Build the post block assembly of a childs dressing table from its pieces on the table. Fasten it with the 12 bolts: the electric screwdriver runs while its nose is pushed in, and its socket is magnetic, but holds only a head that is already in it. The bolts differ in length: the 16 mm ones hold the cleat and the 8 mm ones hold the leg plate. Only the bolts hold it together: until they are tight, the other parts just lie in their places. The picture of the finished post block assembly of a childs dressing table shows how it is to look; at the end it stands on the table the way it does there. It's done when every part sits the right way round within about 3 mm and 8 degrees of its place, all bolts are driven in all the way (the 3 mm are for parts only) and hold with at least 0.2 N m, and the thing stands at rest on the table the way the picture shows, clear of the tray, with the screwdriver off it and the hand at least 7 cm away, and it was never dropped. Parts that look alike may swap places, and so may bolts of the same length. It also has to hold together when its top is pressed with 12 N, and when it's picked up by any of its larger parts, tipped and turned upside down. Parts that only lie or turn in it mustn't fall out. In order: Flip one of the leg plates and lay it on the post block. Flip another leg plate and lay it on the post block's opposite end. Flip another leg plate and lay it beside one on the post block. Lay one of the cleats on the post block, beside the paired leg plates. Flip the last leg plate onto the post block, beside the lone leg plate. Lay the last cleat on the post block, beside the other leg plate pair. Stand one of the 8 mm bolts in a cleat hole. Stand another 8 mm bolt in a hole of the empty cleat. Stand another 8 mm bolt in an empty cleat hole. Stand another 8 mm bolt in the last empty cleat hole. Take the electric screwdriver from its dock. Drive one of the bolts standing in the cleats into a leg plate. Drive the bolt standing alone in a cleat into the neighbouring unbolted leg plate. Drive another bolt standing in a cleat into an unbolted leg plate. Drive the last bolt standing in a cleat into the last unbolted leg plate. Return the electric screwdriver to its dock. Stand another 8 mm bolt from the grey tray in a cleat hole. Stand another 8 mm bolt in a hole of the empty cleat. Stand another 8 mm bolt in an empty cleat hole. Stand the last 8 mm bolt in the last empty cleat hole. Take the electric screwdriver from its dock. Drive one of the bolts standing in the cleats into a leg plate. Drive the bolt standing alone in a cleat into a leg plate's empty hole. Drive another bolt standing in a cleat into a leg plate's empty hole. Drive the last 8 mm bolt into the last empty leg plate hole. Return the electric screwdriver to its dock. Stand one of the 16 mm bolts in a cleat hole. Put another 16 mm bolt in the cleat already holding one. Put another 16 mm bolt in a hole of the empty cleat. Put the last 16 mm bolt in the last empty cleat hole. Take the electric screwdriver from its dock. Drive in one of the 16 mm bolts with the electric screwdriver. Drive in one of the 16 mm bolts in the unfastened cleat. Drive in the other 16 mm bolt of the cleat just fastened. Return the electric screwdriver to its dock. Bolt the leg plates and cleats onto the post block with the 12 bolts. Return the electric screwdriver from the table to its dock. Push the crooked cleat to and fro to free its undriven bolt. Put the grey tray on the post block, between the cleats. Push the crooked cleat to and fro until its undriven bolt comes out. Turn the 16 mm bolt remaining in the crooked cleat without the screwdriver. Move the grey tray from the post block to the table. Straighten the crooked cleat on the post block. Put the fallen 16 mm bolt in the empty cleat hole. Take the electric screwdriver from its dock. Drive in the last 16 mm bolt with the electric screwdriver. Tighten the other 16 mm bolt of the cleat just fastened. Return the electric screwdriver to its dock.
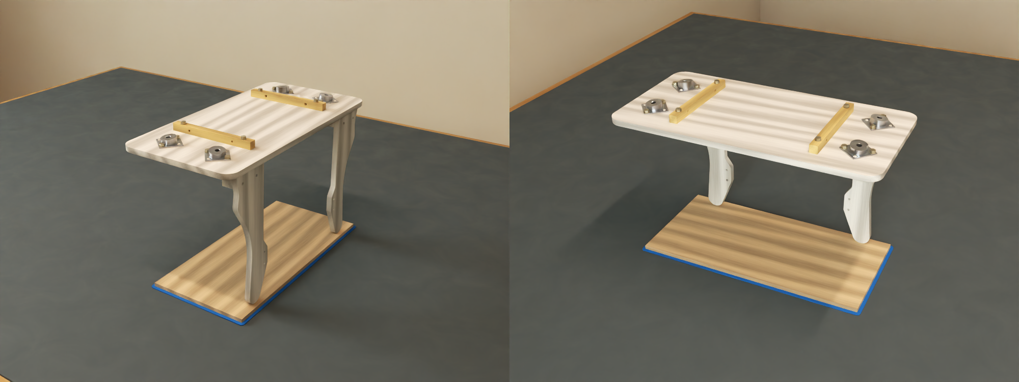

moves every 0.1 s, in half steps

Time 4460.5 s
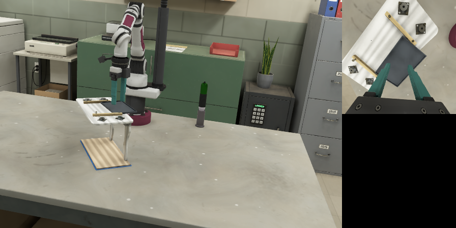C519 R456612609500600501536500593042

R500502500500388500460
R496500495500394500465
R482498466500424500500
R470498435500454500500
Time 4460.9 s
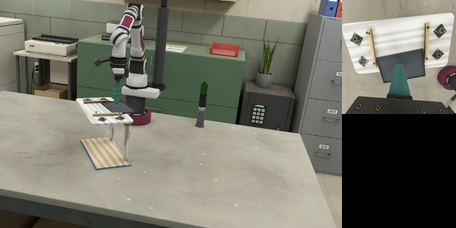C519 R454612605499600501472499596000

R464498422500470500500
R464500422498472501500
R464502422498472501500
R466502421497474500500
